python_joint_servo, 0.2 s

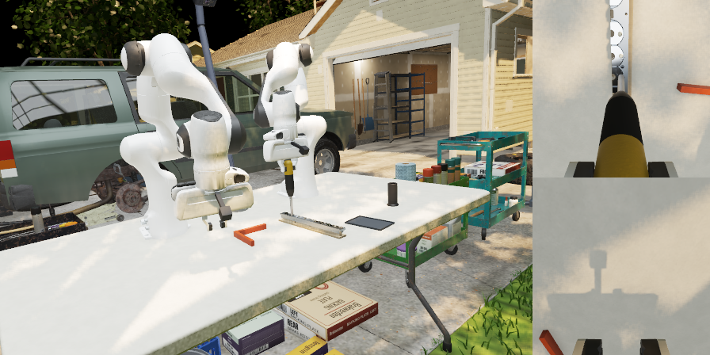R joints -5 13 -3 128 2 47 5, 570 -432 160, -13 4 -99, -26 -97 -1, 24. L joints 26 -12 25 152 7 36 45, 333 31 214, 5 -3 -100, 0 -100 3, 33. Camera 1389 -882 447, -78 60 -19, 62 78 -8
right.servo_j([-0.086, 0.225, -0.056, 2.237, 0.042, 0.821, 0.085])
right.gripper.move(0.024)
left.servo_j([0.455, -0.211, 0.441, 2.645, 0.118, 0.636, 0.794])
left.gripper.move(0.033)

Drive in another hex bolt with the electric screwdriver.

left.servo_j([0.457, -0.208, 0.439, 2.656, 0.124, 0.620, 0.787])
left.gripper.move(0.000)
